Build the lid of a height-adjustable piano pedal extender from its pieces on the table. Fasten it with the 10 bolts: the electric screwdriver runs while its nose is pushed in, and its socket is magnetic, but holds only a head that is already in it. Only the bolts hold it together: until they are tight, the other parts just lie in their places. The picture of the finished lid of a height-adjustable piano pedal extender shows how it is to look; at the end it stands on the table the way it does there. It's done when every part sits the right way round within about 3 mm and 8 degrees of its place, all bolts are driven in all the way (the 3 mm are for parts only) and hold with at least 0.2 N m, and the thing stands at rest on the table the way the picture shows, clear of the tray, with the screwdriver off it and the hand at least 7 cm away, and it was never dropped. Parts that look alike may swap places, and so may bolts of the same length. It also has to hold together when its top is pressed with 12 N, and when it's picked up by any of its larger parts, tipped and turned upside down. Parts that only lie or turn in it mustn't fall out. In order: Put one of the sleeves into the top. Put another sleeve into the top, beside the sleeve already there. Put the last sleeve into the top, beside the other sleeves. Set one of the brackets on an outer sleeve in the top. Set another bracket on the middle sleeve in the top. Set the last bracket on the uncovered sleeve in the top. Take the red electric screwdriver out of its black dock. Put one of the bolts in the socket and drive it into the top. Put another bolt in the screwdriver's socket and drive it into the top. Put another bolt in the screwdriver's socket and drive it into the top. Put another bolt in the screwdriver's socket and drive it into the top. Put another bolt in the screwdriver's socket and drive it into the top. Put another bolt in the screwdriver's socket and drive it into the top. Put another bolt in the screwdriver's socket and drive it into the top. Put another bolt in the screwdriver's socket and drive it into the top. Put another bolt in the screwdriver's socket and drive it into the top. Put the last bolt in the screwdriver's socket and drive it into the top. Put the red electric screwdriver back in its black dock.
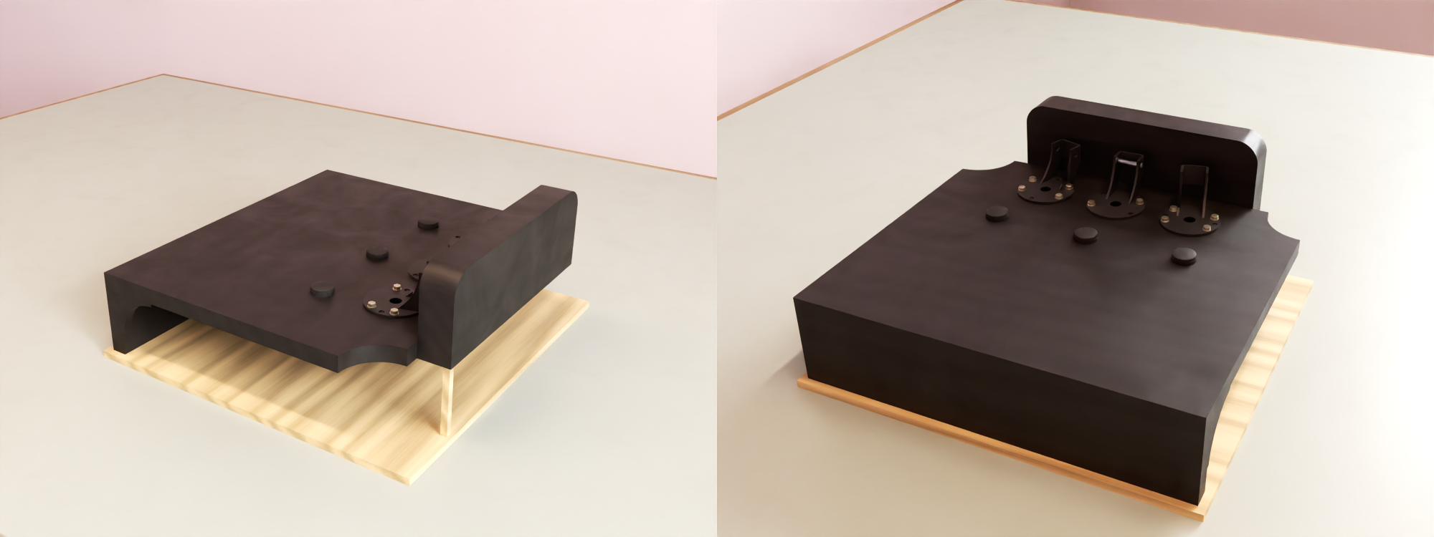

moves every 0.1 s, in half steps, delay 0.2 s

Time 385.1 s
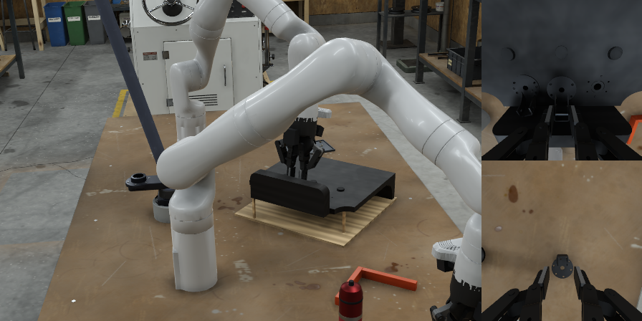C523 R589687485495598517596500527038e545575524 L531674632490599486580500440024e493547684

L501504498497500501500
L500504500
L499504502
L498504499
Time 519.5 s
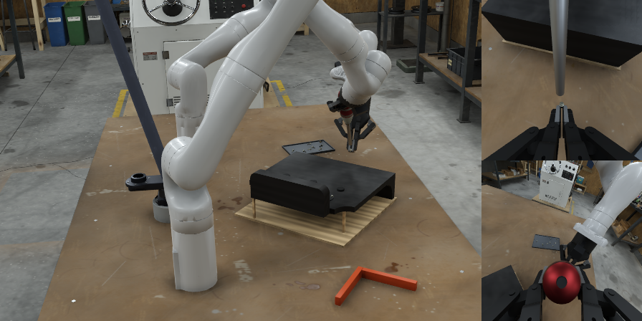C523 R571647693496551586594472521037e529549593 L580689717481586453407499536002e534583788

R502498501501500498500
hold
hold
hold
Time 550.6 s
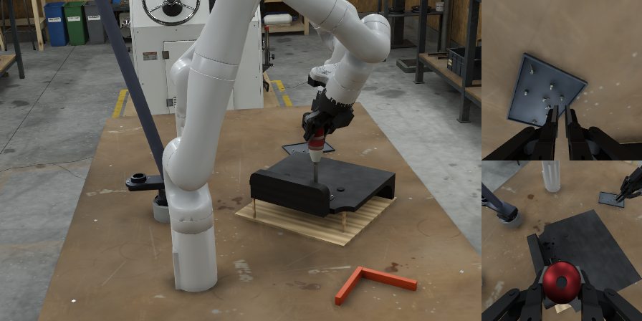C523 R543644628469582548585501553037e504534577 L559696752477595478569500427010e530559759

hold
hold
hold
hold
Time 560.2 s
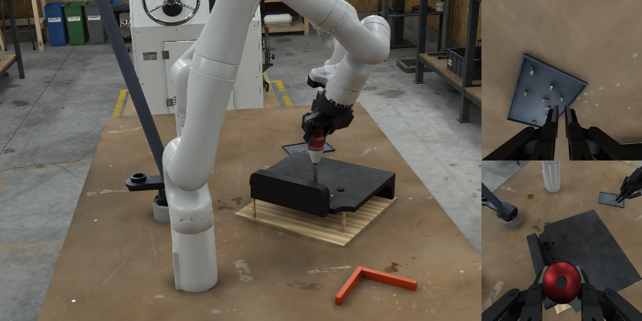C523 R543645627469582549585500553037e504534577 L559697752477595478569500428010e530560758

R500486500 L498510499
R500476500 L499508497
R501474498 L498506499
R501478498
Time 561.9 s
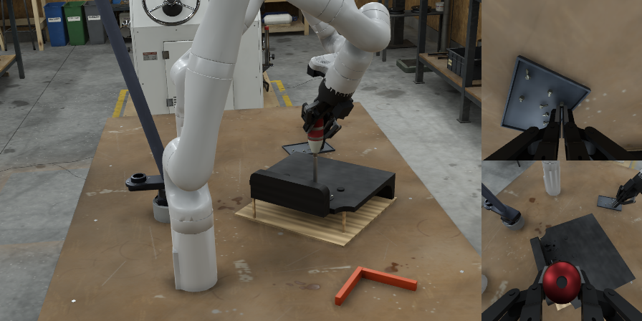C523 R542638627469582549585500553037e500533576 L559700751477595477570500428002e532561759

hold
hold
hold
hold
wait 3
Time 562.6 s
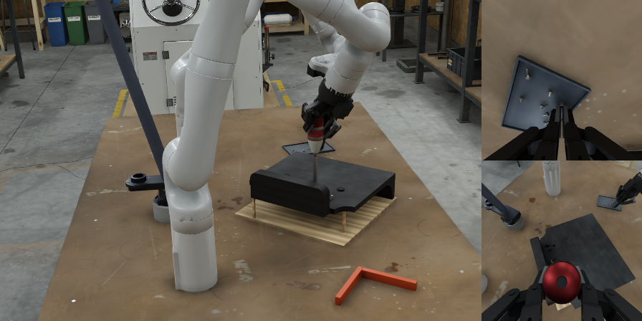C523 R542638627469582549585500553037e500533576 L559700751477595478570500428002e532561759

hold
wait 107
R500494500 L500498500
R501486498500502500500 L500492500
R504472505501506503500 L500482500499506497500
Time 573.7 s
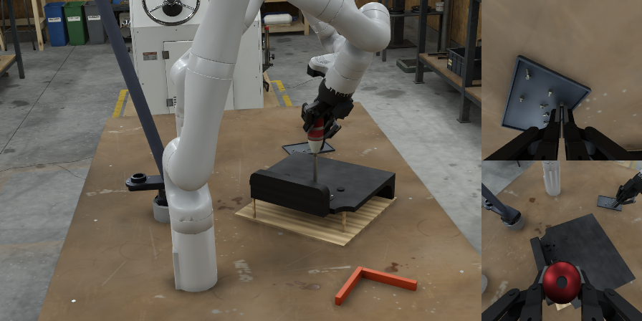C523 R542638627469582549585500553037e500533576 L559700751477595478570500428002e532561759

R508460514501512505500 L501476503499512495500
R514456531502520508500 L499476502496518491500
R520458546504526509500 L498478499495526488500
R527470561505530512500 L496480495495530485500
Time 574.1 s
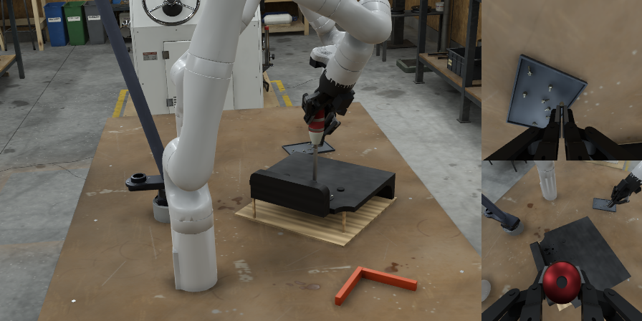C523 R544632630470581551588502547037e499532576 L559697752478595478565498424002e530559759

R536480571505534512500 L493484492495532485500
R541490574505534515500 L494484494495532485500
R542492575507534516500 L492484491495534485500
R543500573507532516500 L491486492496534484500
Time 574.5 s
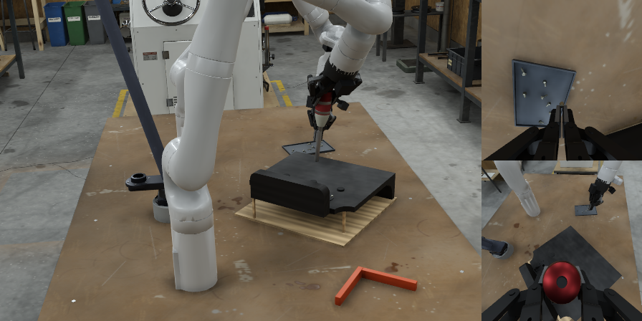C523 R550626643476577560596510526037e499533578 L558693750483596479546488412002e524555760

R541504574507532516500 L490486490497532485500
R541508574509532517500 L492486491497532485500
R540508576509532517500 L492486491497534485500
R538512575510532519500 L491490492497534485500
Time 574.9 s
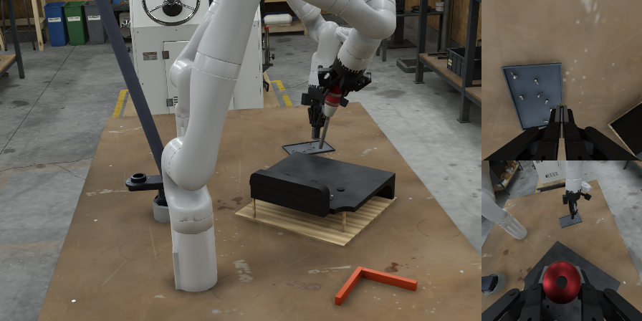C523 R559627659482571568598521503037e505535583 L556689748489597479521482404002e517550762

R530516577510532519500 L490490490499534486500
R531520575510530519500 L489490491499532486500
R533518576511530520500 L490488490499532486500
R536518574511530520500 L490488490499534486500
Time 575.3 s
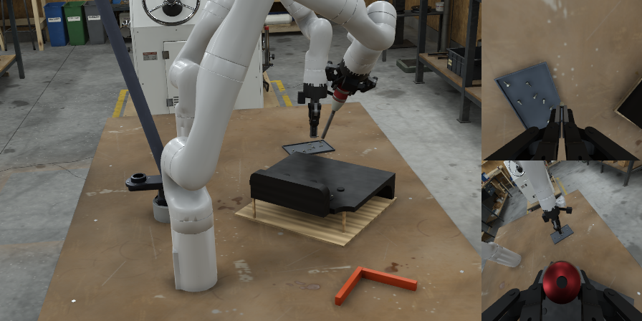C523 R566630675489564576592536483037e512539588 L554687746495598480494480402002e511547763

R531516575511528520500 L491488488501534487500
R525518574513528521500 L492488491502534485500
R519524571513528521500 L493488489502534485500
R509532565511524520500 L493490489501534487500
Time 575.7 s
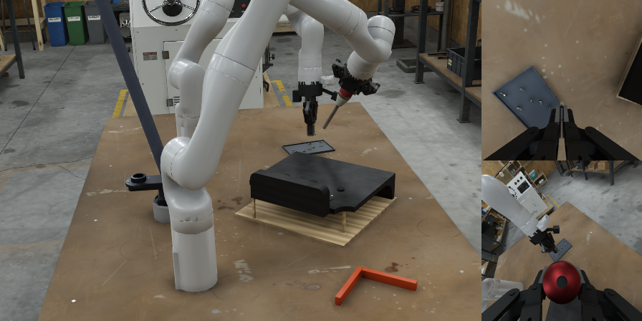C523 R573634692496557582580551469037e518544595 L552685744500598481468482407002e505544764

R502534557512520519500 L495486488502534485500
R494532543508516514500 L495488488503534486500
R490530529507510508500e508514523 L498488487503532486500
R488520521 L501488487502532488500
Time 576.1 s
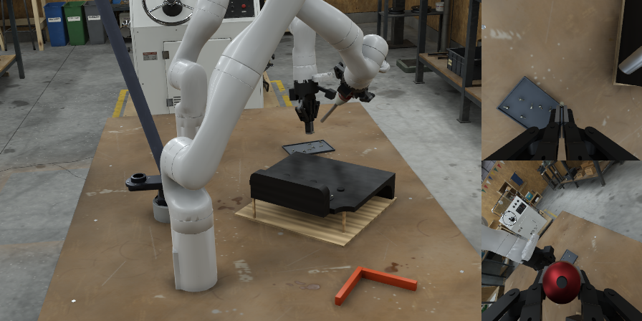C523 R575641705502549587565565461037e524549601 L551682742506598482443488419002e500541765

R490516513502502501500 L501486489504532489500
R496504507 L504484489504526489500
R496504502 L506484490502518492500
L504488489500512496500
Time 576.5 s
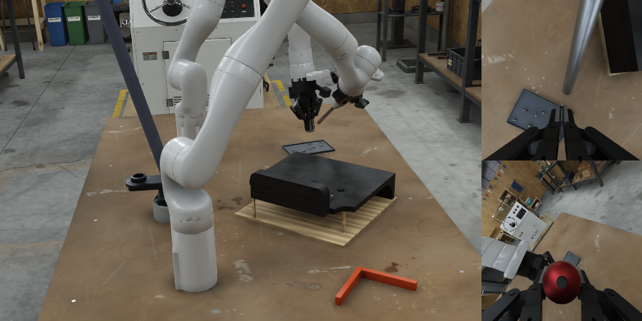C523 R573645709504548588563567461037e525552605 L551679739511598483425497434002e495540765

L504490493501506498500
L503494495
L505496496
hold
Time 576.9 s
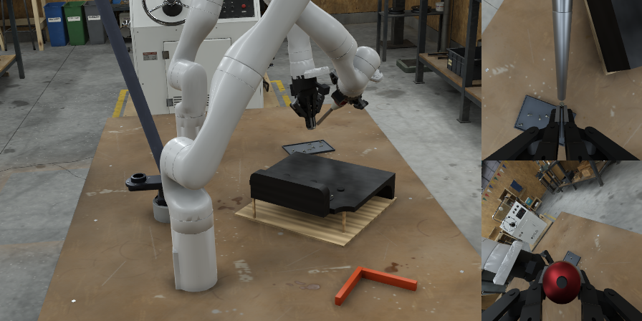C523 R573645709504548588562567461037e525552606 L552677737513598483420500440002e493538764

hold
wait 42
L501498498
L501496498501500498500
L502494497502498497500
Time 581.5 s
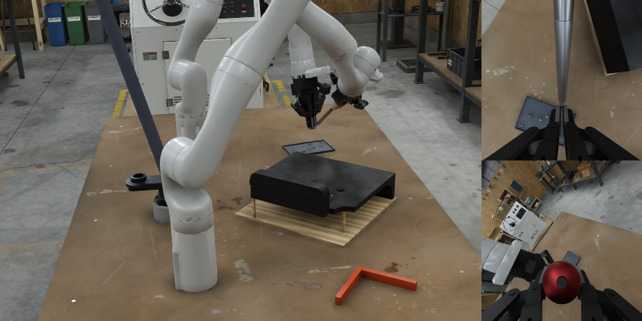C523 R573645709504548588563567461037e525552606 L552677737513598483420500440002e493538763

L502494497
L502494497501498498500
L501492498501498498500
L502492497501498498500
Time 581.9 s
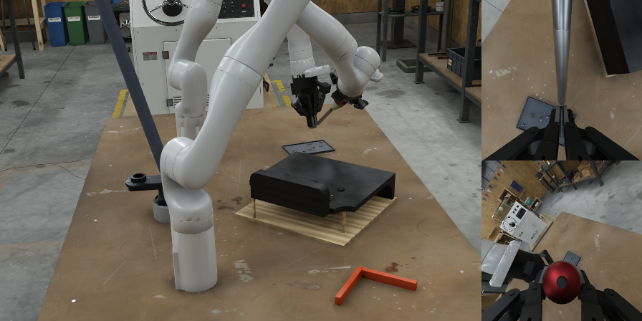C523 R573645709504548588563567461037e525552606 L552675736514598484421502439002e492537762

L502492497501498498500
L502496497501498498500
L501496498
L501498498
